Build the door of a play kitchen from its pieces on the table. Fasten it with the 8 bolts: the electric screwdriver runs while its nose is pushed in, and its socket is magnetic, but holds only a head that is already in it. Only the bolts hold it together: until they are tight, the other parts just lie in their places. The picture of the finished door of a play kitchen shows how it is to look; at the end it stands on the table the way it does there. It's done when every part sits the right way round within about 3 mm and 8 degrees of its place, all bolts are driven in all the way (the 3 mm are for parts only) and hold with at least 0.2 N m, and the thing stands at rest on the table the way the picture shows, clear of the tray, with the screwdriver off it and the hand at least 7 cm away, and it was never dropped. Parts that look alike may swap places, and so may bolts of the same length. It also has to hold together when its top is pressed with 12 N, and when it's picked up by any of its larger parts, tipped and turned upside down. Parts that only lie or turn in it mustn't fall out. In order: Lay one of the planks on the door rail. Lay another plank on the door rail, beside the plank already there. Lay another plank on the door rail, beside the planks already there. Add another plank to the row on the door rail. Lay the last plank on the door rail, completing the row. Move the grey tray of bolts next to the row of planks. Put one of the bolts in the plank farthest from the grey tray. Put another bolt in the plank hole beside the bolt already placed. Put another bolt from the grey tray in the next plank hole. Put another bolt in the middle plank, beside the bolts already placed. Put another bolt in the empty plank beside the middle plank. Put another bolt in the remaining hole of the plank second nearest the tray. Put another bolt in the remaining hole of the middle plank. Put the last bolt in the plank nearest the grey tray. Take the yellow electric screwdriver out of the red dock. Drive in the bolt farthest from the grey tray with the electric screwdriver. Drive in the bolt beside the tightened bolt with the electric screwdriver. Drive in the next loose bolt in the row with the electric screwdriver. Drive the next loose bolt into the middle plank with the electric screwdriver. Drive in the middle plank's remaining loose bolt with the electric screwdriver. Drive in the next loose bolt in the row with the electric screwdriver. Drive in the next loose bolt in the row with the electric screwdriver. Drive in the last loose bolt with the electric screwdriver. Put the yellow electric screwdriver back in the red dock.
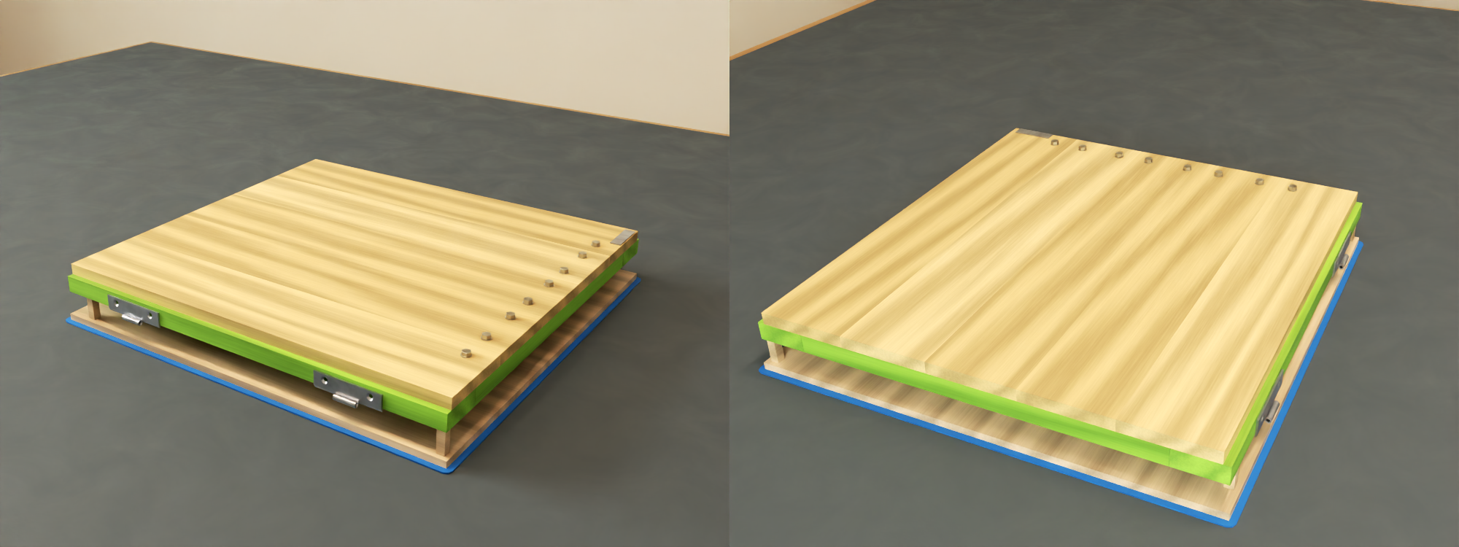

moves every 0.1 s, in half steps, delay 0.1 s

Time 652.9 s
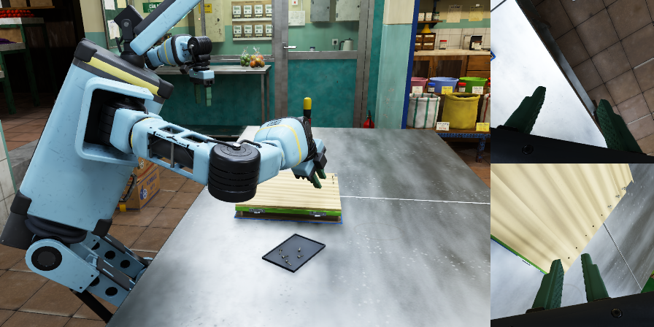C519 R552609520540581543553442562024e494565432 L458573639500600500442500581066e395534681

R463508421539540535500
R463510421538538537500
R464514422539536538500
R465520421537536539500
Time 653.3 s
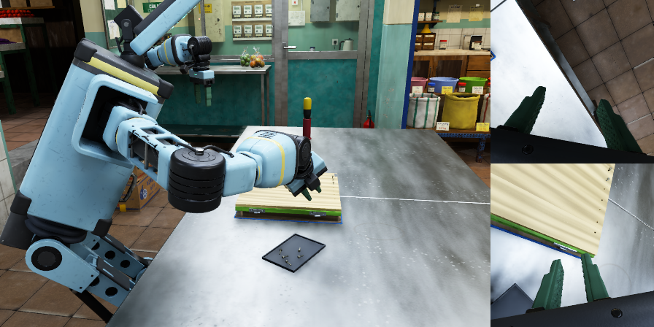C519 R544611502533576556582447524024e478562415 L458573639500600500442500581066e395534681

R465526421534536542500
R467530423534534545500
R468536424533532543500
R471544434526526538500
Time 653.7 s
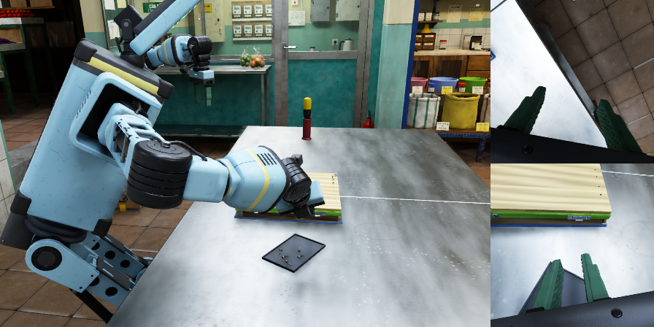C519 R537617485526570567596475488024e464555406 L458573639500600500442500581066e395534681

R474548449521520532500
R483546468515514524500
R491542482510508513500
R495530494504504505500
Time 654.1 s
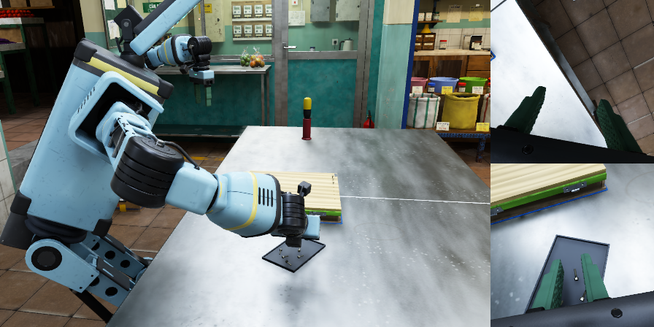C519 R532627475522565573596498473024e460554404 L458573639500600500442500581066e395534681

R497520500
R500510500
R500504500
hold
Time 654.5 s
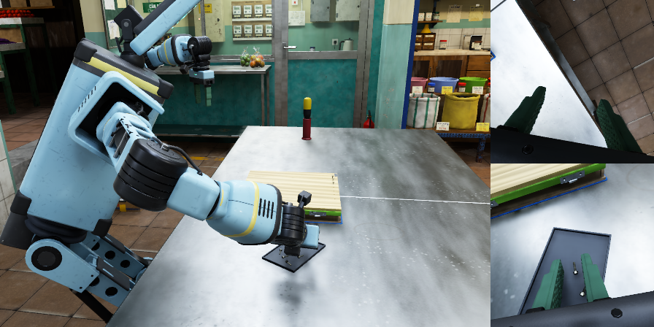C519 R532631474522564573596500472024e461555405 L458573639500600500442500581066e395534681

hold
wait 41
R500502500500498500490
R500504500500496500500
R502508499501496502500
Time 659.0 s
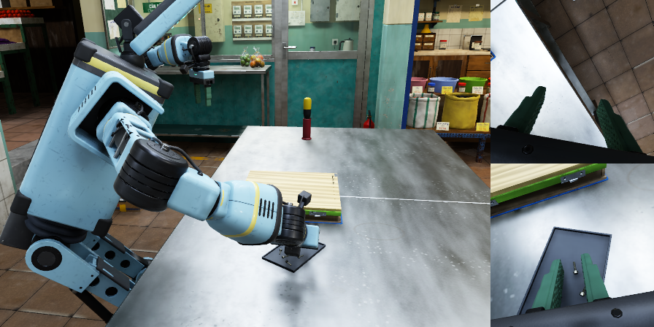C519 R532631474521564573596499473017e461555405 L458573639500600500442500581066e395534681

R502510499
R500510500
R500508500
R500508500
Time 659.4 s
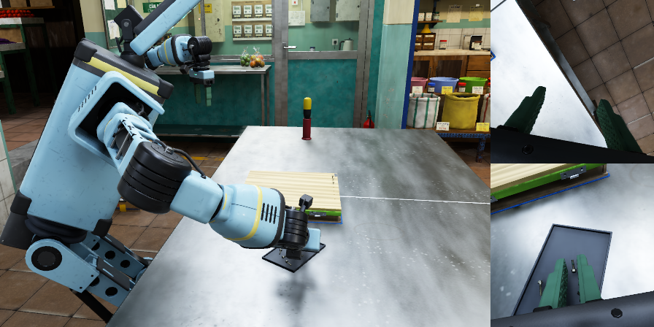C519 R532633474520564574597500474014e462557405 L458573639500600500442500581066e395534681

R500506500
R500504500
R500504500
hold
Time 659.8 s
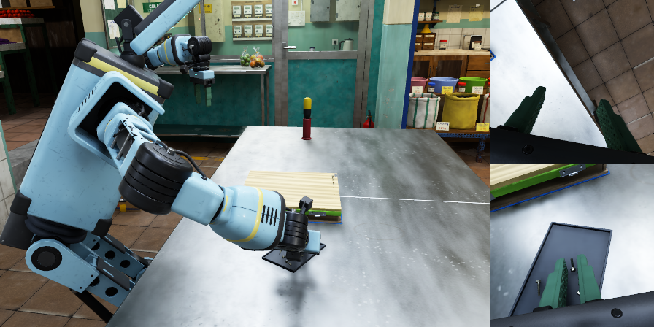C519 R532634474520564574597500474014e463557405 L458573639500600500442500581066e395534681

hold
hold
R500500500
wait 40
R497500500500500500486
hold
R500500500
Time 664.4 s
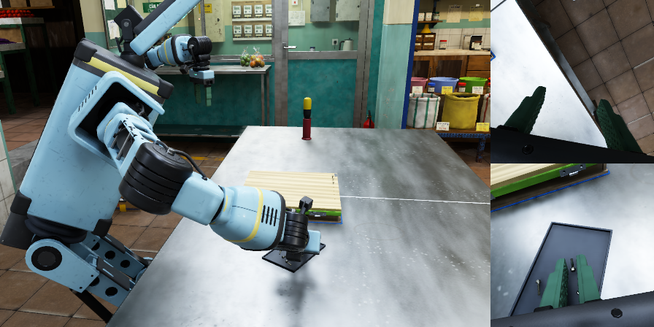C519 R532634474520564574597500474006e463557405 L458573639500600500442500581066e395534681

hold
hold
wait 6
R500496500
R500492500
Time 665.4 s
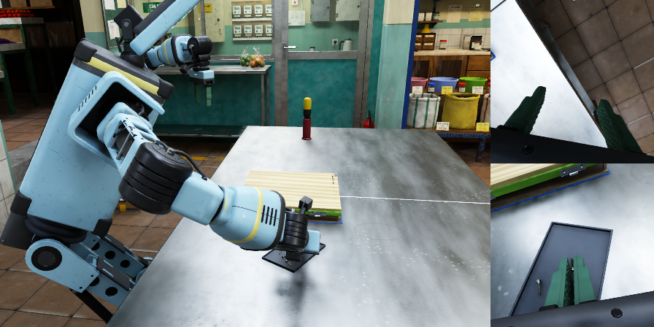C519 R532634474520564574597500474006e463557405 L458573639500600500442500581066e395534681

R500478500
R500464500
R500444500
R500426500
